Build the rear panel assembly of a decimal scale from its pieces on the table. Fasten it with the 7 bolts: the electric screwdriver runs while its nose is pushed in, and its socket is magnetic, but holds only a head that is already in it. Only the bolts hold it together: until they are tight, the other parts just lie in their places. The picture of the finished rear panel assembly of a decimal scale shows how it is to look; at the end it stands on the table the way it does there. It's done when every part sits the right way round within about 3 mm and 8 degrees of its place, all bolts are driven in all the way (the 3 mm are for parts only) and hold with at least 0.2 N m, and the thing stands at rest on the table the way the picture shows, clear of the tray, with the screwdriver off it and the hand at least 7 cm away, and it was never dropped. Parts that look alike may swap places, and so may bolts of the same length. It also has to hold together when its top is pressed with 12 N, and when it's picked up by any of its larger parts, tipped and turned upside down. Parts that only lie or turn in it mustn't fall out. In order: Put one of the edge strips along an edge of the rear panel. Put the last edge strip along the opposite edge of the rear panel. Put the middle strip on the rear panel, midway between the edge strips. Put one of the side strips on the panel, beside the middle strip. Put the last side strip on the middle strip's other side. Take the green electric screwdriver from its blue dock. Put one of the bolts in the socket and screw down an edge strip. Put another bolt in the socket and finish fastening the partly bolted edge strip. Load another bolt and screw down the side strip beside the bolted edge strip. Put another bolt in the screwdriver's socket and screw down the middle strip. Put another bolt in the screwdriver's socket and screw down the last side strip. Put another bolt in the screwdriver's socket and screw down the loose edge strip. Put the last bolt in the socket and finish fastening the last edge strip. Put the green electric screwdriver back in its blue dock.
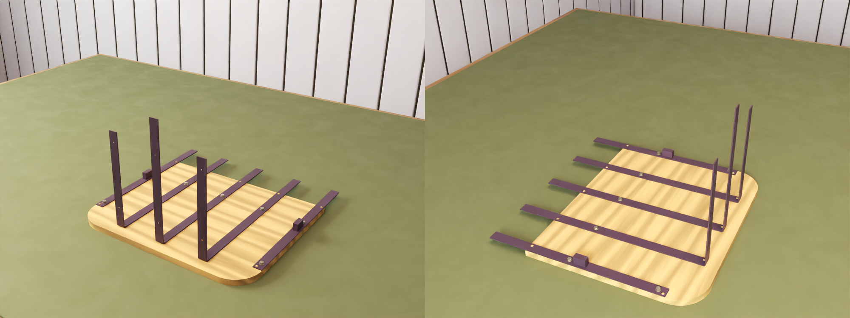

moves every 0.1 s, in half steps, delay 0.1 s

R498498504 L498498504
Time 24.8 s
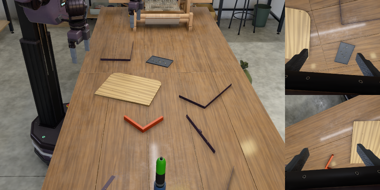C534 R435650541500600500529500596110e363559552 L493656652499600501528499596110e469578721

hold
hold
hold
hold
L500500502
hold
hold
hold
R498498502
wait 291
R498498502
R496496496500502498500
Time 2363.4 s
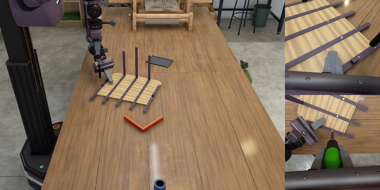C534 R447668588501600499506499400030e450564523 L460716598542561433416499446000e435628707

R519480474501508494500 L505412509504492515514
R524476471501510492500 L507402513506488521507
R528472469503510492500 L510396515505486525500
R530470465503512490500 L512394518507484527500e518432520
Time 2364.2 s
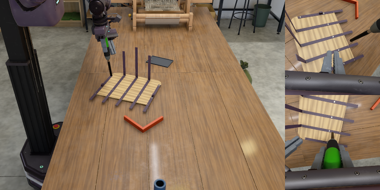C534 R460657574513599503489504401030e436560505 L467676608532579448433480428008e438601718

R533466462501514490500 L565482586513478526500
R534466464503514490500 L568496588511478523500
R535466462503514490500 L568500588512478521500
R533468460501514488500 L568500588512480519500
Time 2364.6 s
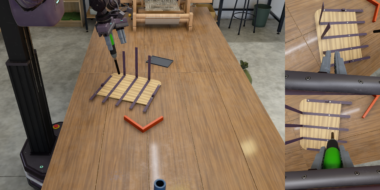C534 R468651565520598503479507403030e428560498 L481672626524588460451476416008e436595721

R533468462503514488500 L568500586512480519505e511478493
R533466462503512490500e470502480 L568500586512480519500
R533466462503512490500 L567502584512480519503
R532468465503514490500 L565510584512478519500
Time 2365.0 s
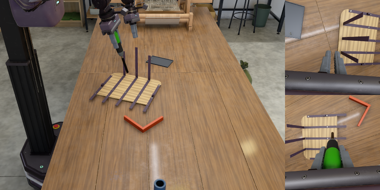C534 R476644557528596503470511405030e420561492 L497672646515594471469477408008e439591719

R530472467501512492500 L561522582514476522500
R528472469501510492500 L552548570516476520500
R524474471503510492500 L540576555518476518500
R521476474503510492500 L524594539518476516500
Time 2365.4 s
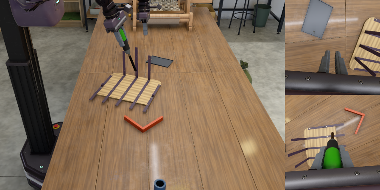C534 R483638549534594502462515409030e416563489 L509681662504598483489483402011e447593709

R521476476501510492500 L513598528517478512500
R517478478501508492500 L506594521515480510500
R514480482501508494500 L502586516513482510500
R514482484500506496500 L501572512511486507500
